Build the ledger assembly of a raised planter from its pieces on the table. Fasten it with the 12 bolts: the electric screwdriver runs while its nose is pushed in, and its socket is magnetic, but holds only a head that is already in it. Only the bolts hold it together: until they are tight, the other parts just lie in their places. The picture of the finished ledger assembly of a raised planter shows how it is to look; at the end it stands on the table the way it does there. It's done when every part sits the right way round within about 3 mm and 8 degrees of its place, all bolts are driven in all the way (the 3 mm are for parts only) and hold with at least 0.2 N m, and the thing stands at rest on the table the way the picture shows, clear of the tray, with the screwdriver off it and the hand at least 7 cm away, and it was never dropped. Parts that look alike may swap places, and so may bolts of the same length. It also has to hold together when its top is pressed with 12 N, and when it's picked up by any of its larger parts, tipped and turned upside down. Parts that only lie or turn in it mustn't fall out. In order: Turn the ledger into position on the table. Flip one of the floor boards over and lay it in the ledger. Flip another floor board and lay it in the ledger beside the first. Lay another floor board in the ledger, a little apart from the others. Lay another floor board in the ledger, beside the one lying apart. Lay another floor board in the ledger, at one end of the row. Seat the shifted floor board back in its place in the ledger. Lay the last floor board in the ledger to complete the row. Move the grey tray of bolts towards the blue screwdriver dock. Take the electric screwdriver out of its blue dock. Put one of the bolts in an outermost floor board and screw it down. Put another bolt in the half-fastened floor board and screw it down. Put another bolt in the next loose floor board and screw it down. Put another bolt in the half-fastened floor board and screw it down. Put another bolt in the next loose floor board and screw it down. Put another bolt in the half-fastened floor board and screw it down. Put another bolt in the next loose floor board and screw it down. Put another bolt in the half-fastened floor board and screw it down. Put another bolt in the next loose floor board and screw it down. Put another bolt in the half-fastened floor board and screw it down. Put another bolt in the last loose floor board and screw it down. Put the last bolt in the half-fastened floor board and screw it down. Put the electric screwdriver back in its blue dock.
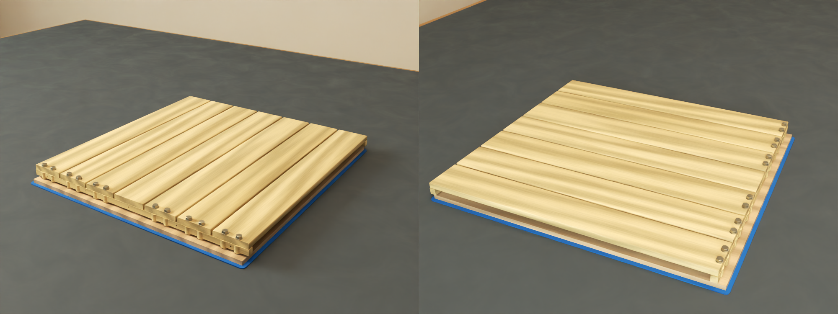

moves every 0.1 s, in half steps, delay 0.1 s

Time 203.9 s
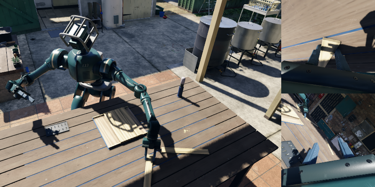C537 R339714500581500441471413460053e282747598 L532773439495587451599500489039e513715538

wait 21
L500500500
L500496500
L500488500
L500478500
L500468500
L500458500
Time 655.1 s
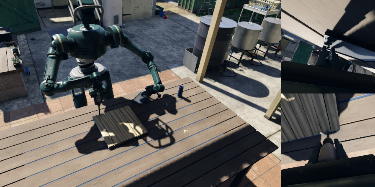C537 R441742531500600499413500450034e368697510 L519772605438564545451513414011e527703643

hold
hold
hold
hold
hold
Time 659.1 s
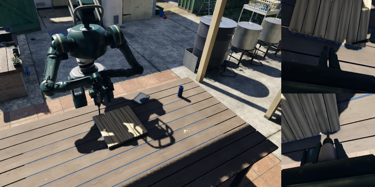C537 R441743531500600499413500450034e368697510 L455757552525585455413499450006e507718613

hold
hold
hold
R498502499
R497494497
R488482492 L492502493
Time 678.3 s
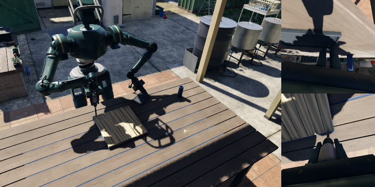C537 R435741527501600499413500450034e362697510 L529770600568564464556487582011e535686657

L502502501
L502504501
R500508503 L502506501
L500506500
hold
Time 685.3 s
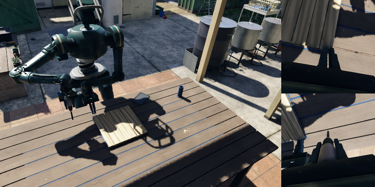C537 R398729500501600500413500450034e323678517 L431763526526585454413500450006e469729604

R460498470
R475500481
R488500492
R497498497
hold
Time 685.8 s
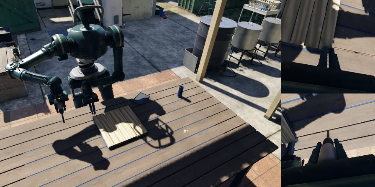C537 R388729493500600499413500450034e317674521 L431764526526585454413500451006e469728604

hold
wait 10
L499504502500500503500
L497508503496500507500
L496510505495500509500
L496510505495500509500
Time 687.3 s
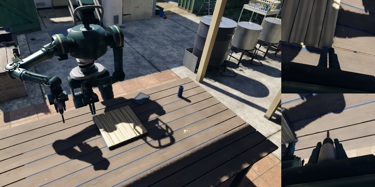C537 R388729493500600499413500450034e317674521 L430765526523585452413495451006e470729605

L497508503496500507500
hold
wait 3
L500500500
L500502500
L499506502
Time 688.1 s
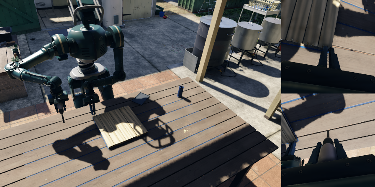C537 R388729493500600499413500450034e317674521 L430766527520585451413492451006e471730607

L499508502
L500506500
L500500500
hold
hold
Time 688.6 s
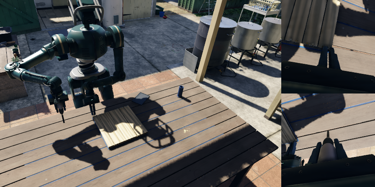C537 R388729493500600499413500450034e317674521 L430767527520585451413492451006e470730607

hold
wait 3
L500500500
L501500498
L501502498
L502502501
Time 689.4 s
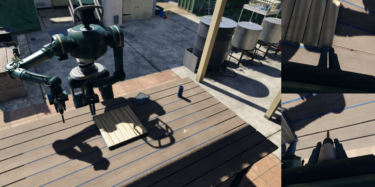C537 R388729493500600499413500450034e317674521 L430767527520585451413492451006e470730607

L500502503
L499502502
hold
L498502499
L500502500
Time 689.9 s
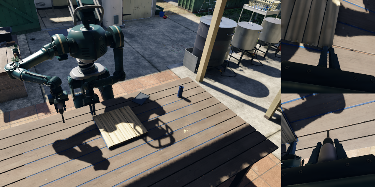C537 R388729493500600499413500450034e317674521 L430767527520585451413492451006e470730607

L502502501
L500502503
hold
L499502502
L499504502
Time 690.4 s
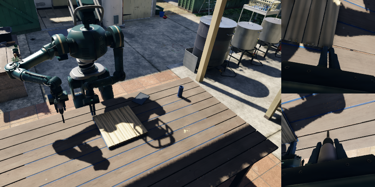C537 R388729493500600499413500450034e317674521 L430768527520585451413492451006e470730608

hold
hold
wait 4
Le488504508
hold
hold
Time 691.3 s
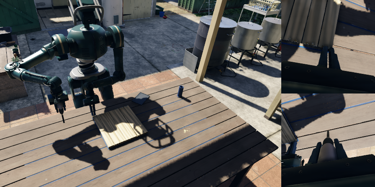C537 R388729493500600499413500450034e317674521 L430768527520585451413492451006e470731608

L499500502500500500514
L499500502500500500505
hold
hold
R505498504
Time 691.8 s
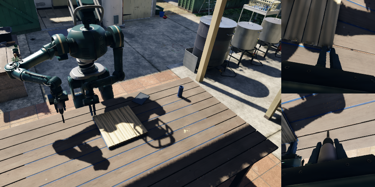C537 R388729493500600499413500450034e317674521 L429768527520585451414492450011e469731609

R513496509 L500498500
R528496519 L500492503
R546496532 L498484506
R563498544 L497474513
R576500553 L496462520
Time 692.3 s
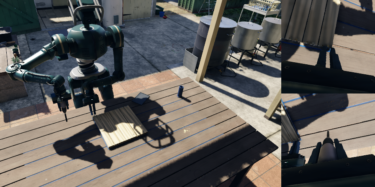C537 R395729498500600499413500450034e323678517 L429766528520585451413492450011e469731609

R582504558 L506456529503500500500
R585510561 L522454535
R585516561 L544456538504500501505
R585520561 L565462541506500500500e553502525
R581522557 L581470544507500501500
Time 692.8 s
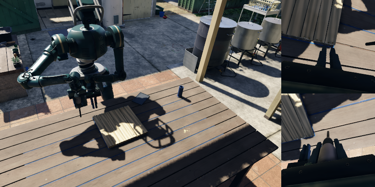C537 R416731513500600499413499450034e344690510 L435755536520586453413492451016e476732613

R571520549 L587476544507500501500
R555516540 L590482543507500501500
R539512528 L590484543507500501500e565492544
R522508517e523504498 L593486546508500499500
L591488545508498499504
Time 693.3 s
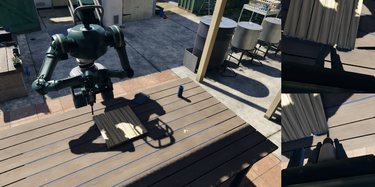C537 R431736523500600499413499450034e358696510 L456749547518588457413494451016e489731623

R502498501 L593492546507498501500
L593494546507500501500
R500498500 L593496546506500500500
L594498547506500500500e560462568
L593500549507500501500
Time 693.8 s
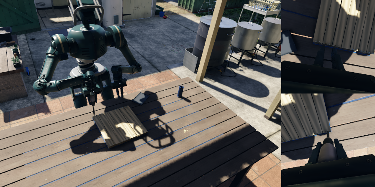C537 R432736524500600499413500450034e359695509 L480747558518591463413497450020e505726638

L593504546507500501500
L588506545507500501500
L576506537506500500500
L563506528506500500500
L544506520
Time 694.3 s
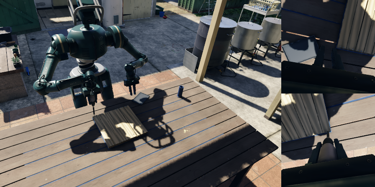C537 R432736524500600499413500450034e359695509 L503748570517593468413499450020e517714656

L526504512
hold
hold
hold
hold
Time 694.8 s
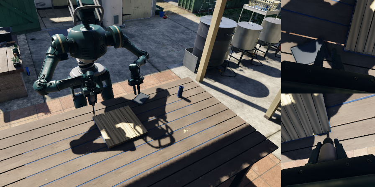C537 R432736524500600499413500450034e359695509 L509749573518594470413500450020e520710660

L500500500
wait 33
R499502502
R499506504
R498510506
R498512506
R497510503
R499506502
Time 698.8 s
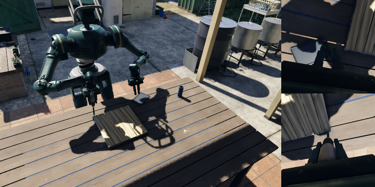C537 R431739525500600499413500450034e358696510 L509749573518594470413500450020e520710660

R500502500
hold
R500500500
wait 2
R500500500
R499504502
